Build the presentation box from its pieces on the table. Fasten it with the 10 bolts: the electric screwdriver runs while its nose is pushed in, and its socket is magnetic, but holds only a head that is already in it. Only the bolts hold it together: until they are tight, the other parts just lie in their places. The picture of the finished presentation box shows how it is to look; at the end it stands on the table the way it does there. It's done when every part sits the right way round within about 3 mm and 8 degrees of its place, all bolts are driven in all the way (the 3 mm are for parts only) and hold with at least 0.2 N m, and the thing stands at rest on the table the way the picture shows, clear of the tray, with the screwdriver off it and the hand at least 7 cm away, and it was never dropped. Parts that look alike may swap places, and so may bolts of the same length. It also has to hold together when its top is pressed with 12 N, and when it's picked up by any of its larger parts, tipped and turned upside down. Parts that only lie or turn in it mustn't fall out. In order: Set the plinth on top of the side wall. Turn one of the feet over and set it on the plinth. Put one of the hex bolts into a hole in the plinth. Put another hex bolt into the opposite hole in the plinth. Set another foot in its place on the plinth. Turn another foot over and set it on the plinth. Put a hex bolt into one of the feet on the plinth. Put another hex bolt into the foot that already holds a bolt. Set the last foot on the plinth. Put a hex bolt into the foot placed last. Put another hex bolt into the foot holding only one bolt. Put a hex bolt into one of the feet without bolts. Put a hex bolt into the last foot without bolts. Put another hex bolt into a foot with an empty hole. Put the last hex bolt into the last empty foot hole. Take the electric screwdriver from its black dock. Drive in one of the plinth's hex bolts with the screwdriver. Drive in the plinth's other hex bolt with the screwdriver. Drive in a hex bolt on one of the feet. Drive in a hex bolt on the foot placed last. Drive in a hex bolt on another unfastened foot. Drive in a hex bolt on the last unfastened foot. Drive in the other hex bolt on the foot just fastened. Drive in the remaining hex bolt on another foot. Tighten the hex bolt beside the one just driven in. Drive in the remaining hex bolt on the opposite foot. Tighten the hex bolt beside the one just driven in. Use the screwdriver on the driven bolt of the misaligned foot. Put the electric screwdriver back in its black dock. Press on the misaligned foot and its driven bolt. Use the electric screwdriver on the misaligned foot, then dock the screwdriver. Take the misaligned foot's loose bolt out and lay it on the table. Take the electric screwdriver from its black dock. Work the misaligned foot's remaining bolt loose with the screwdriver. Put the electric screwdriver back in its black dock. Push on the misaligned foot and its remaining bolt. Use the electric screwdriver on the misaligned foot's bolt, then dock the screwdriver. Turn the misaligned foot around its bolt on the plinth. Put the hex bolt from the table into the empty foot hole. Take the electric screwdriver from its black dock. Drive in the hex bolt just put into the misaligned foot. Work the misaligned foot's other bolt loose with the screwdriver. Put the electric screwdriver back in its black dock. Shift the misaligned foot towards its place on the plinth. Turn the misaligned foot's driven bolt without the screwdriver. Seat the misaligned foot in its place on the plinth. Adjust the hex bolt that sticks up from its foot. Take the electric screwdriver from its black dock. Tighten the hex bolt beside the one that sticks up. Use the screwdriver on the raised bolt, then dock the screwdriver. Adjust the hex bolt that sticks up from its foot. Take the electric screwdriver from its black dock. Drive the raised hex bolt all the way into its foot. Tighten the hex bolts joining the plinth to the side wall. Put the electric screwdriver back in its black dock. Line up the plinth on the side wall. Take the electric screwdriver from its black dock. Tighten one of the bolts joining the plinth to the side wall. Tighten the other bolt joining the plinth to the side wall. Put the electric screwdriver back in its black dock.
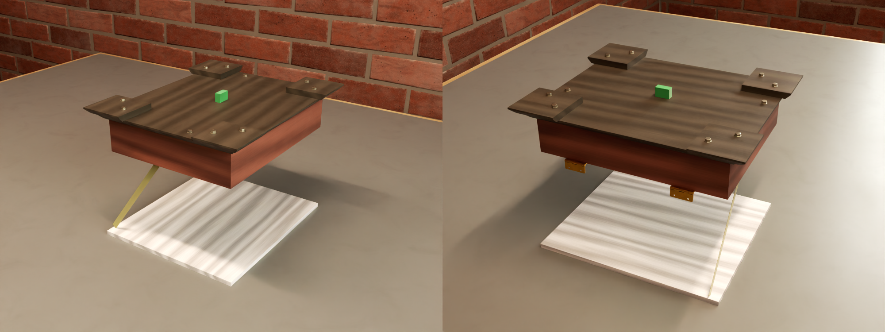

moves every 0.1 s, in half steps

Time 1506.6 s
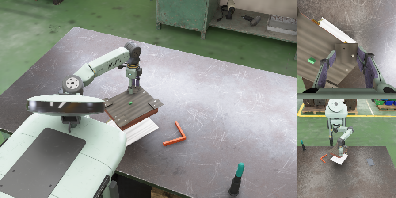C544 R473806597497600497533504594058e408755539

hold
hold
hold
hold
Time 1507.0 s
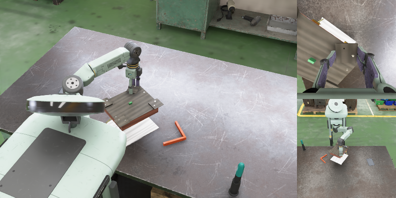C544 R473806597497600497533504594058e408755539

hold
hold
hold
hold
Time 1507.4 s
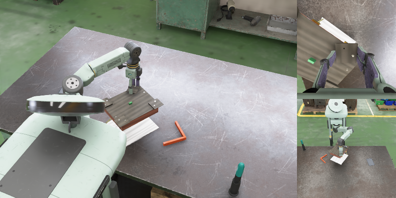C544 R473806597497600497533504594058e408755539

hold
hold
hold
hold
